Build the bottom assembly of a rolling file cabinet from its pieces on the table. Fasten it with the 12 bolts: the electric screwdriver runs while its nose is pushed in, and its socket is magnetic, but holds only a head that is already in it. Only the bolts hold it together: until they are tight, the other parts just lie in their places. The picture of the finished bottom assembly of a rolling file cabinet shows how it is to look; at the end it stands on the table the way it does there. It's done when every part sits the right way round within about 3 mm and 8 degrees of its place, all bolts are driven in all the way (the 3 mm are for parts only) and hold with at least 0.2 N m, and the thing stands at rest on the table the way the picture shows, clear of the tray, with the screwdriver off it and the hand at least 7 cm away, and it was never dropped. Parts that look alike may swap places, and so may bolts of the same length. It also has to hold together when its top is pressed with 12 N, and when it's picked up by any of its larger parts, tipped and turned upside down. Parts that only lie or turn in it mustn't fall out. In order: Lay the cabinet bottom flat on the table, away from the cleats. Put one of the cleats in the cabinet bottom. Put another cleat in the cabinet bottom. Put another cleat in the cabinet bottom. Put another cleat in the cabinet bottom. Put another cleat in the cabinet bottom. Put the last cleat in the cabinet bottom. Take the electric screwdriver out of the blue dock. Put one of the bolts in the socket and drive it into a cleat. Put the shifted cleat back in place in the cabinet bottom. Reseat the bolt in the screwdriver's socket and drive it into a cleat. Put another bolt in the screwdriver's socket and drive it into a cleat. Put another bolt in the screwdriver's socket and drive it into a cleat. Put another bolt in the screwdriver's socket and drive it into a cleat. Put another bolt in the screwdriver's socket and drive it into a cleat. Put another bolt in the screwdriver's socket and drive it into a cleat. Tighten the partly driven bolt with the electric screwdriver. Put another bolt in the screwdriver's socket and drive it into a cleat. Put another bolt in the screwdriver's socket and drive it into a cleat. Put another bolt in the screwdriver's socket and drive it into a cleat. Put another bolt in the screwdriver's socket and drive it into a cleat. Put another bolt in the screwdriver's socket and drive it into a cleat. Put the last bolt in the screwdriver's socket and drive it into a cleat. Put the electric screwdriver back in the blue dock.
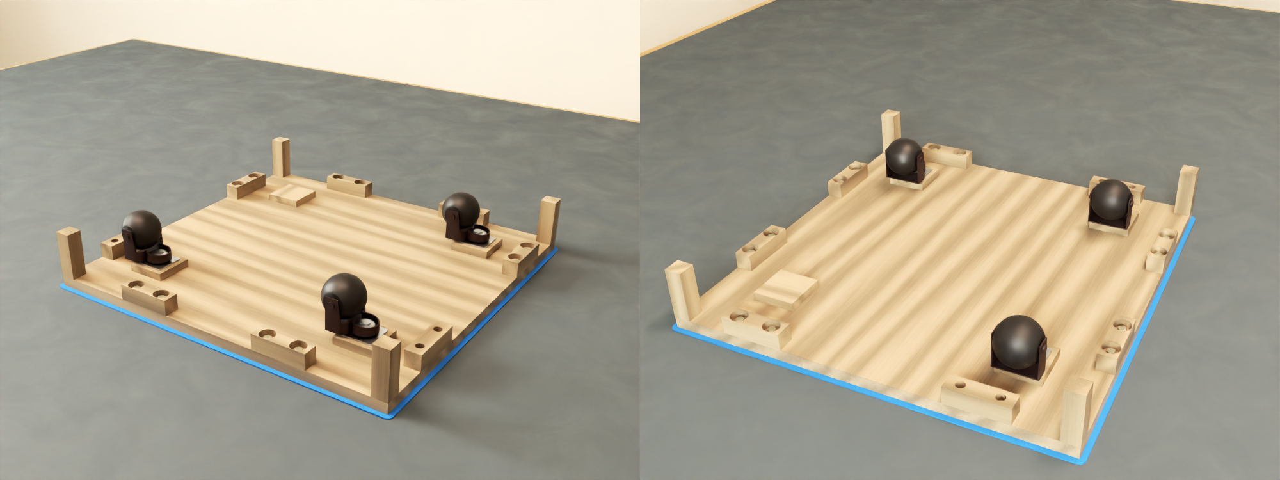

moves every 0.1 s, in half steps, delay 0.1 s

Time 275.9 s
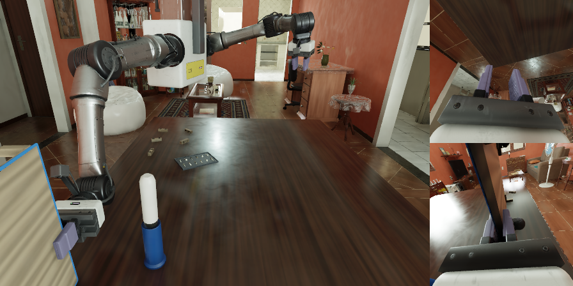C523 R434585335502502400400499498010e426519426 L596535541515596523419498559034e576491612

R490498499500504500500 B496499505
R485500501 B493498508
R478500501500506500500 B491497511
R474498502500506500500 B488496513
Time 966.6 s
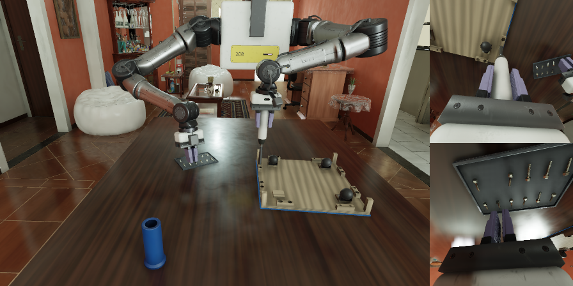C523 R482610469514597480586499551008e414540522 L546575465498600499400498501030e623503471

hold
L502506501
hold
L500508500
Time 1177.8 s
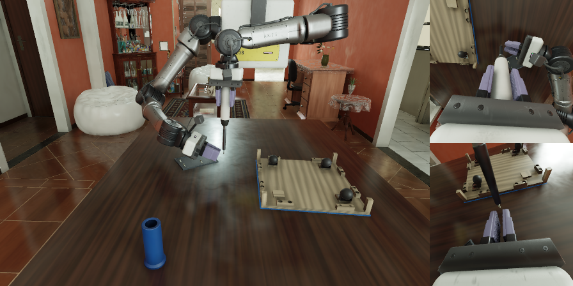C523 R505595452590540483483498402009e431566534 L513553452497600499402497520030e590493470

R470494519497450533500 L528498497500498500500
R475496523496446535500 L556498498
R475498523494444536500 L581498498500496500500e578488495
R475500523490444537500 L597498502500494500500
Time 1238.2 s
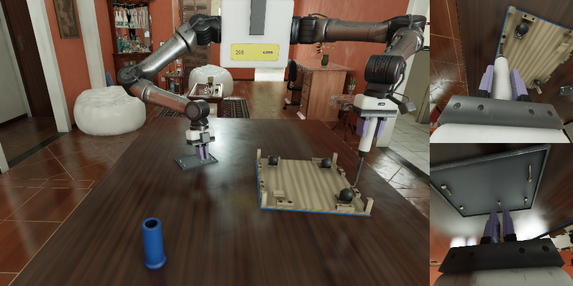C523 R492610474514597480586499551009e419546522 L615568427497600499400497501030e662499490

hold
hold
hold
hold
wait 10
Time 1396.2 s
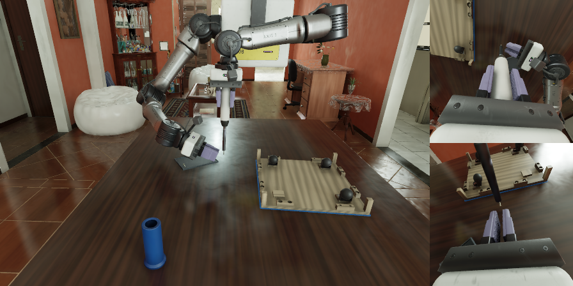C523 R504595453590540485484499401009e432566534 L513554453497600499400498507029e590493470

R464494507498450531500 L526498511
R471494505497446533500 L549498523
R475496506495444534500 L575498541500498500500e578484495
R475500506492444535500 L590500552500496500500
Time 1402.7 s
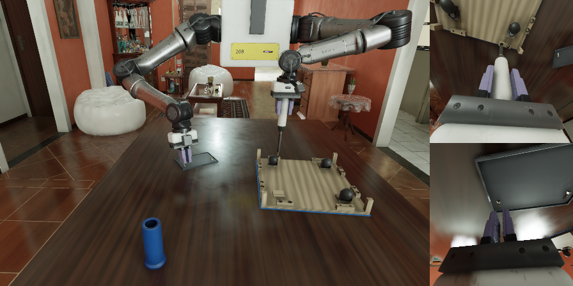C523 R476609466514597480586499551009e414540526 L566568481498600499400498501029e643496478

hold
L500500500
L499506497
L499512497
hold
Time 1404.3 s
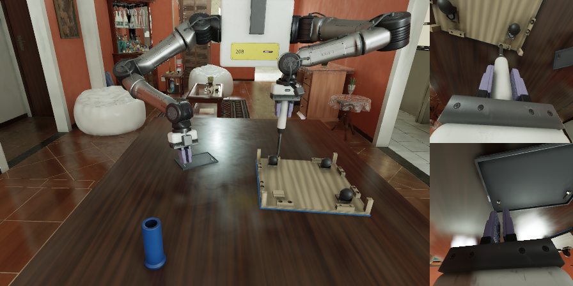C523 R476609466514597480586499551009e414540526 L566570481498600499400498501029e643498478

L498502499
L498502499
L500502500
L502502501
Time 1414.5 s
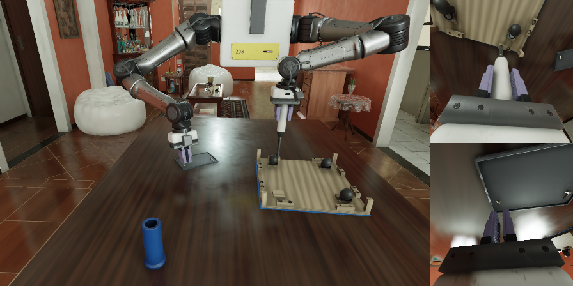C523 R476609466514597480586499551009e414540526 L566573480497600500400497501029e642500478

hold
L498506499
hold
hold
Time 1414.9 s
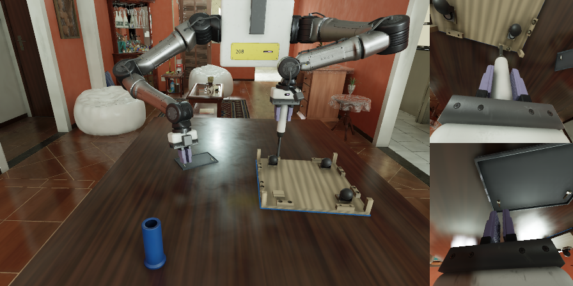C523 R476609466514597480586499551009e414540526 L566574480498600499400498501029e642500478

hold
L500508500
hold
hold
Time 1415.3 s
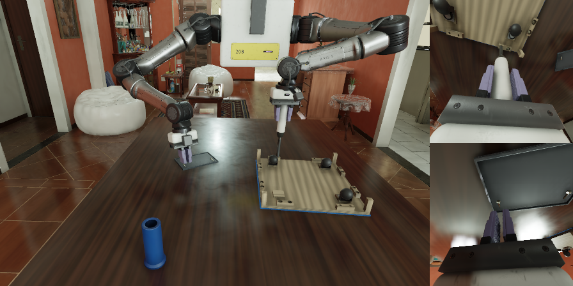C523 R476609466514597480586498551009e414540526 L566574480498600500400498501029e642500477

hold
hold
hold
hold
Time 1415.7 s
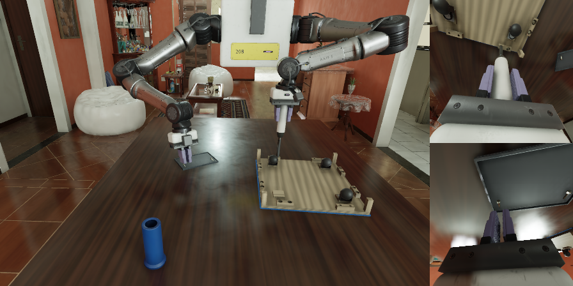C523 R476609466514597480586498551009e414540526 L566574480498600499400498501029e642500477

hold
L500508500
hold
hold
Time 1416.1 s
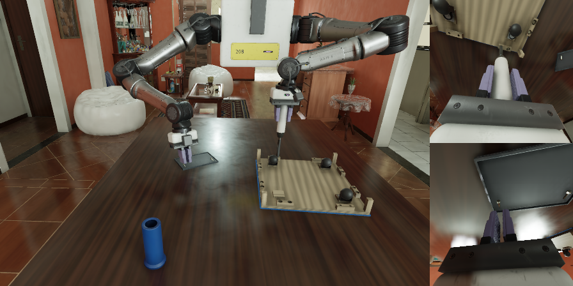C523 R476609466514597480586498551009e414540526 L566574480498600499400498501029e642500478

L499506502
hold
hold
hold
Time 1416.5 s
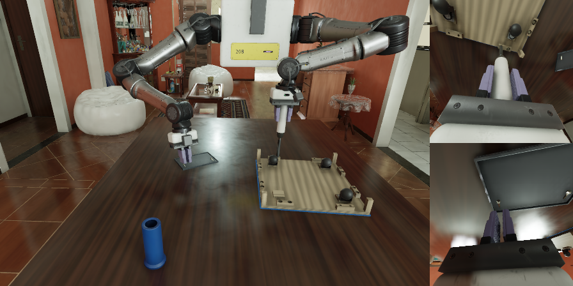C523 R476609466514597480586499551009e414540526 L566574481498600499400498501029e642501477

hold
hold
hold
hold
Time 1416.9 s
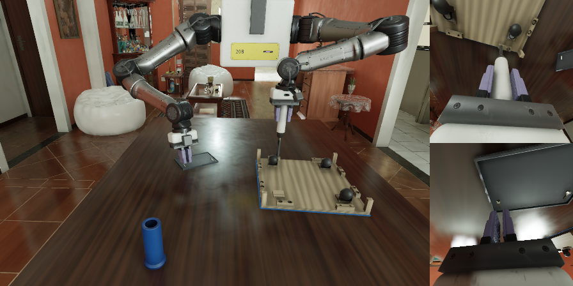C523 R476609466514597480586498551009e414540526 L566574481498600499400498501029e642501477

hold
hold
R499504502500502500500
R496512505500508500500 L500506500
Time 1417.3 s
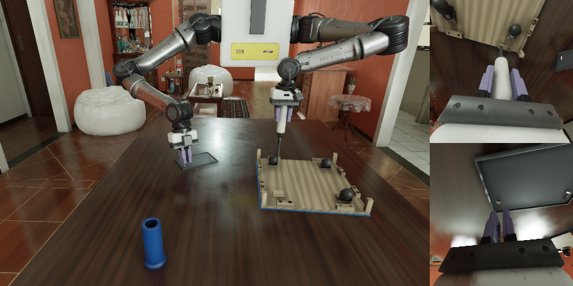C523 R476609466514597480586499551009e414540526 L566574481498600499400498501029e642501477

R494518506500510500500
R494518504 L500506500
R499514502500502500500
R504508501 L500508500
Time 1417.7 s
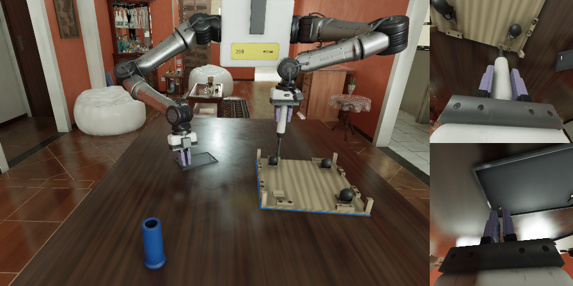C523 R476612467513597479588498547009e414541527 L566574481498600499400498501029e642501478

R507502504
R509500505
R509500505
R506496500500502500500
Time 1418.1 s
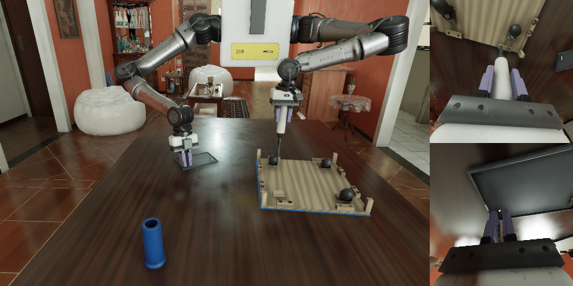C523 R477613467513597479589499546009e414542526 L566575481498600499400498501029e642501478

R503490497500504500500
R503480492 L498506499
R500480494
R499488496
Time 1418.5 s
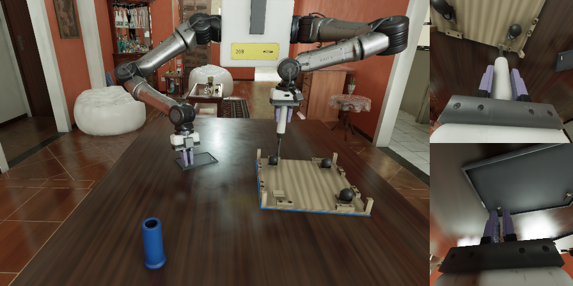C523 R478611467512597479589498545009e415542526 L566575481498600499400498501029e642501477

R498496499 L500506500
L502508501
hold
L500508500
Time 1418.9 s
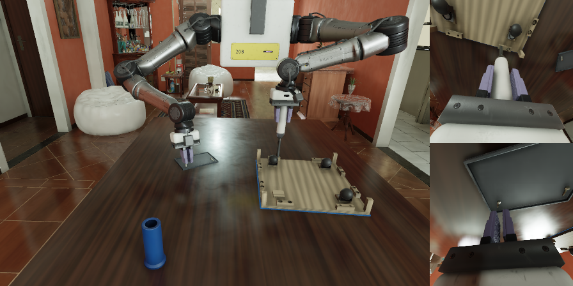C523 R478610466512597479589498545009e414542525 L566575481498600499400498501029e642501478

hold
L499508502
hold
hold
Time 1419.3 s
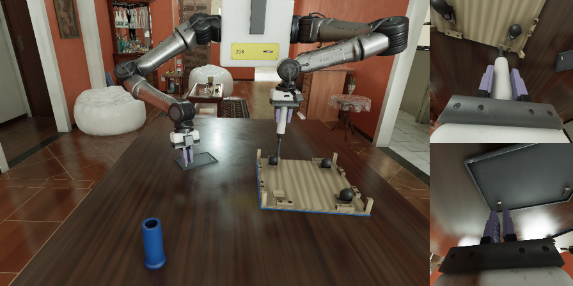C523 R478610466512597479589499545009e414542525 L566575481498600499400498501029e642501478

hold
hold
hold
hold
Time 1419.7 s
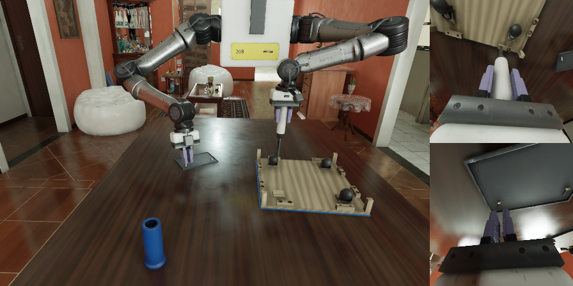C523 R478610466512597479589499545009e414542525 L566575481498600499400498501029e642501478

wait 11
L500504500
L500494500
L501484498e500484500
L500476500
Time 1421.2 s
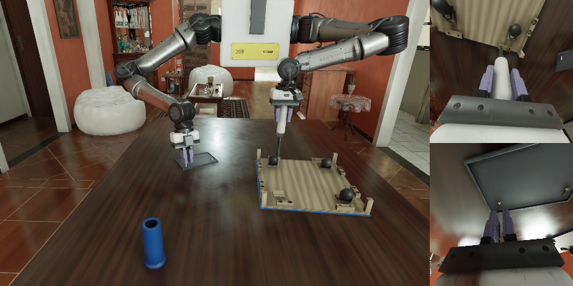C523 R478610466512597479589499545009e414542525 L566574481498600499400498501029e642501478

L498466499
L498464499
L500468500
hold
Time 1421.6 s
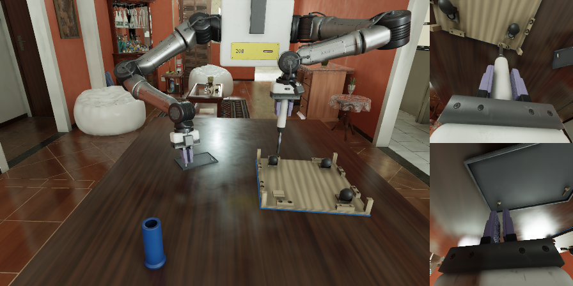C523 R478610466512597479589498545009e414541525 L566568481498600499400498501029e642497478

hold
hold
hold
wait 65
R500500500498502499500
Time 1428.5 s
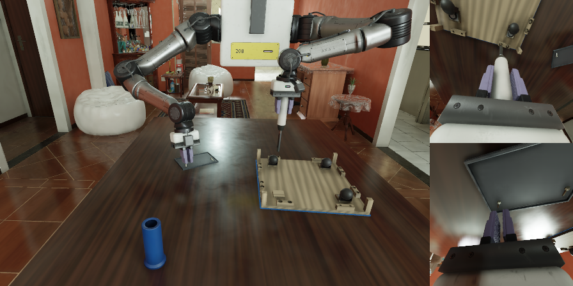C523 R478610466512597479589499545009e414541525 L566567481498600499400498501029e643495478

R501500498496506499500
R501502498494508498500
R501502498494508498500
R498504499494508498500
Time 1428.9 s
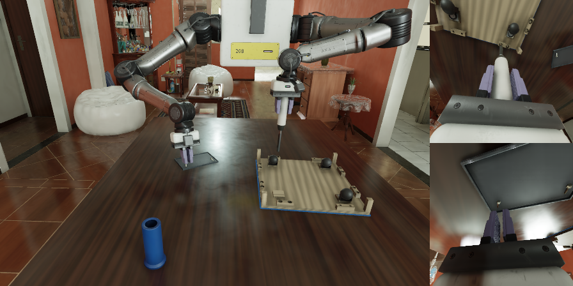C523 R478610466512596475591499541009e414542526 L566567481498600499400498501029e643495478

R498504499494508498500
R498502499494508498500
R500502500494508498500
R498502499494508498500
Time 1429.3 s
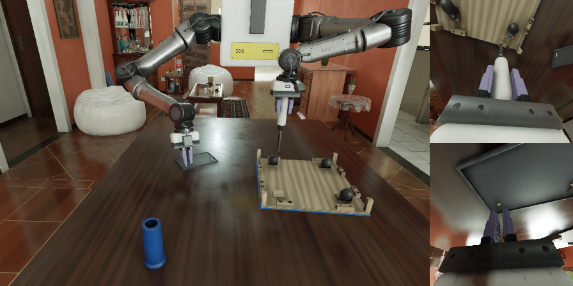C523 R478610466512595471593499536009e414542528 L566567481498600499400498501029e643495478

R498502499494508498500
R499500497494508498500
R501500498494508498500
R501502498494508498500
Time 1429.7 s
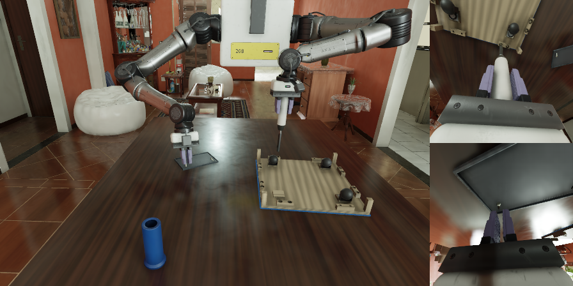C523 R478611466512594467595499531009e414543529 L566567481498600499400498501029e643495478

R500502500494508498500
R498502499494508498500
R496502499494506498500
R496500499494508498500
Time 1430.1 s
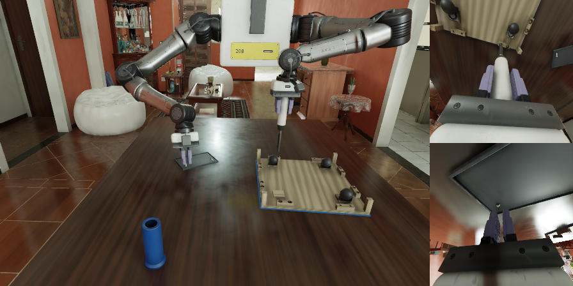C523 R477611466511592462597499525009e414544531 L566567481498600499400498501029e643495478

R498500499494508498500
hold
R498500499498502499500
hold
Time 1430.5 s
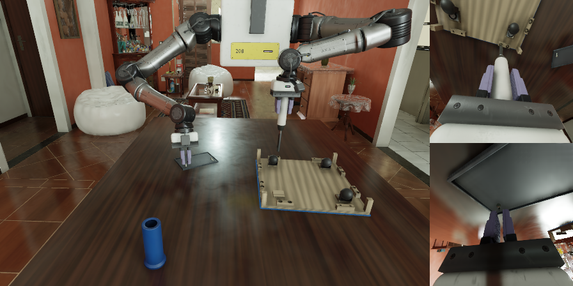C523 R477612466510591459598498521009e413545532 L566567481498600499400498501029e643495478

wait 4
R500500500
hold
hold
R502506501
R502512501
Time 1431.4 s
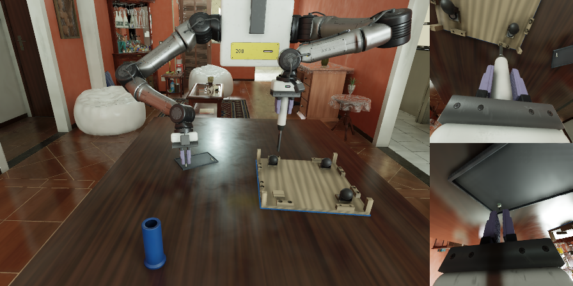C523 R477611466510591459598499521009e413544532 L566567481498600499400498501029e643495478

R502514501
R500512500
hold
R498504499
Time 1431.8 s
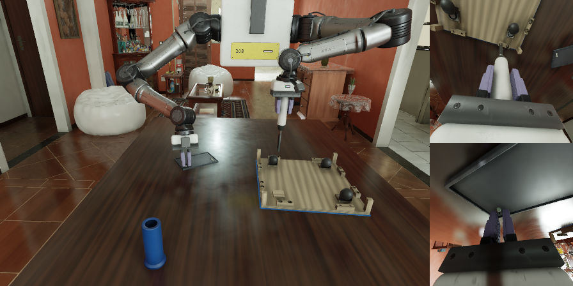C523 R477614466510591459598498521009e414546532 L566567481498600499400498501029e643495478

R498504499500500500491
hold
hold
hold
hold
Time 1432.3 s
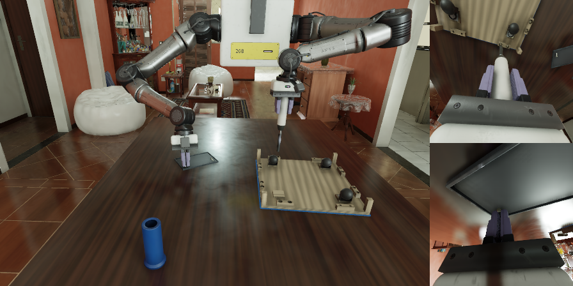C523 R477614466510591459598498521002e414545532 L566567481497600499400498501029e643495478

hold
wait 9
R502500501
R502488501
R502474501
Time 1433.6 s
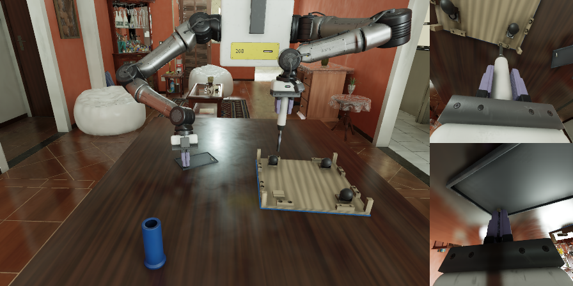C523 R477614466510591459598499521002e414545532 L566567481498600499400498501029e643495478

R501466498
R501472498
R500484500
L500498500
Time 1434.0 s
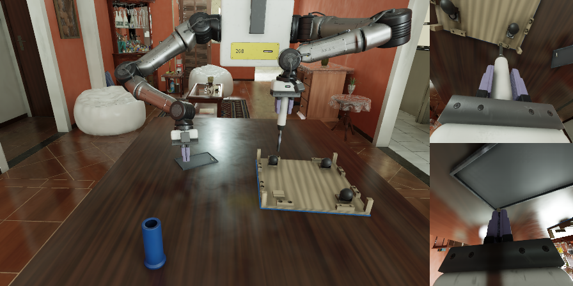C523 R477608466510590459598498521002e413543532 L566567481498600499400498501029e643495478

R500500500
hold
hold
hold
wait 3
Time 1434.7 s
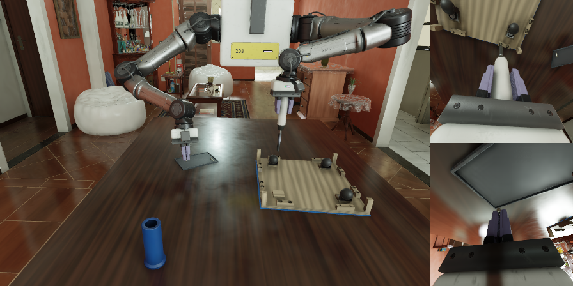C523 R477608466510591459598498521002e412543532 L566567481498600499400498501029e643495478

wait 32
R503498497504506499500
R508494494513518500500
R515488488525532500500
R522480484534544499500e542526453
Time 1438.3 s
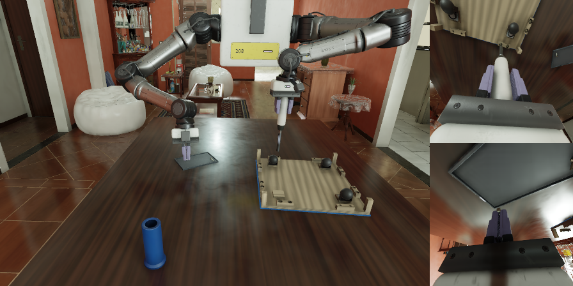C523 R478607465507593464599497513002e413544531 L566567481498600499400498501029e643495478

R525476481539550498500
R527478484540554495500
R526480486541554493500 L500486500
R525482488540554488500 L500464500
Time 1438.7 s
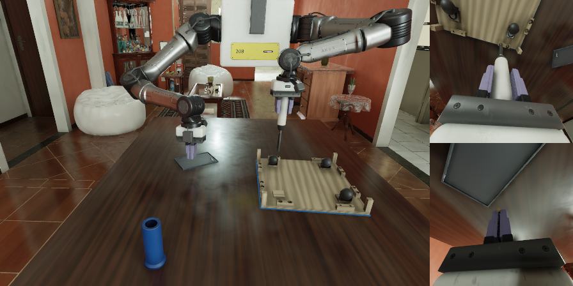C523 R484602462501599489597496476002e422548521 L566567481498600499400498501029e643495478

R527484488537552483500 L499440497
R529488489534552480500 L495422496
R530492491533554478500 L481424489500504500500
R529492491531554472500 L462436481500508500500e467456491
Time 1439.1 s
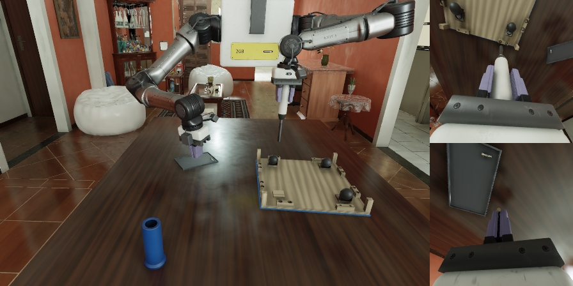C523 R490598459514598513580496441002e430551514 L565554480497600499400497501029e644489478

R529492491528554469500 L441458469500512500500
R529492491524554468500 L421478458500516500500
R531492490522552467500e515528524 L411492452500520500500
R530494491519552464500 L408498449500520500500
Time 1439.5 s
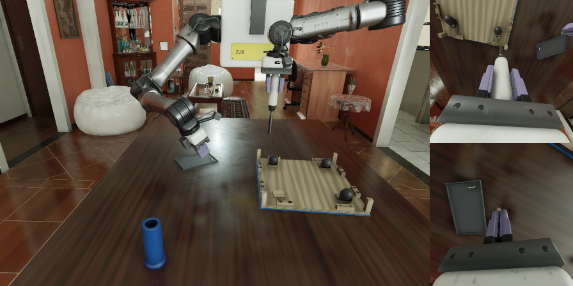C523 R496596456541589521551496414002e433556515 L552547473498600499401498511029e633483475

R534496493516554461500 L408498447499520502500
R535498491512554460500 L408498447497520501500
R537498490505554460500 L408498449497520501500e408506490
R540498488503552461500 L408498449498520499500
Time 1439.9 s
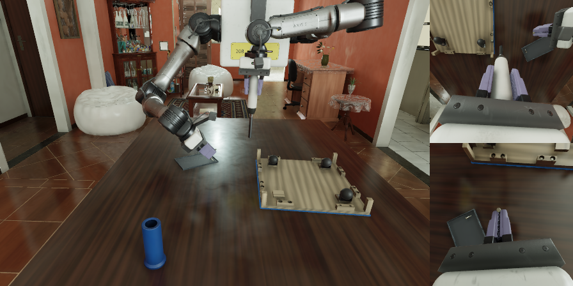C523 R503595454570571508514497401002e435562523 L533546462498600500403498525029e615485471

R535500491502546465500 L413498453500520500500
R526500492499536472500 L421498460499518502500
R516500495500524483500 L438502470499514502500
L464508481
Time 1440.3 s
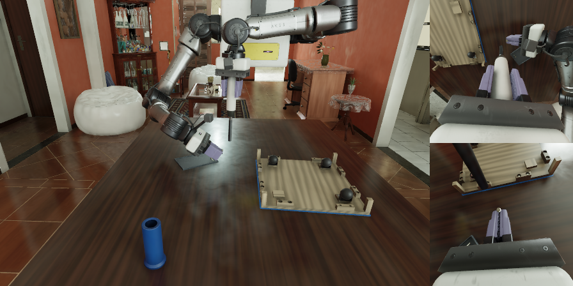C523 R509595452583554485484498401002e438570533 L516546454497600500407497538029e596488470

R503500499499504497500 L485508488
L498504495
R502500501500500500500 L501500498498502499500
hold
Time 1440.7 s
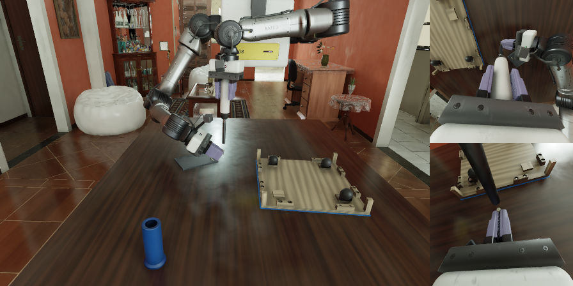C523 R509595452584552482480498402002e439571535 L513548452497600500408497539029e591490470

L500498500500500500500
hold
hold
hold
hold
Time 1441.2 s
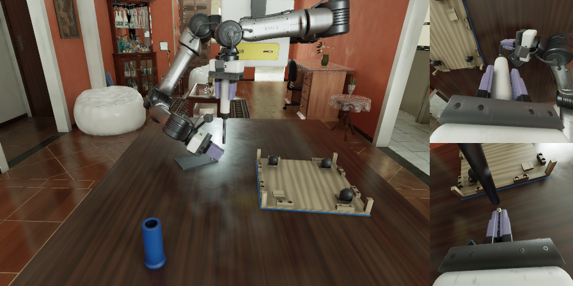C523 R509595452583552483481498402002e439571535 L513548452497600500408497540029e591490470

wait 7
L501500498
L500506500
L500516500e498502499
Re504502501 L499520504
L499520504
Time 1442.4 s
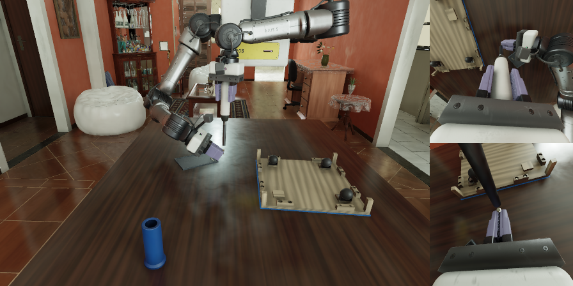C523 R509595452583552483481498402002e439571535 L513550452497600500408498540029e591490470

R500500500 L499514504
hold
hold
hold
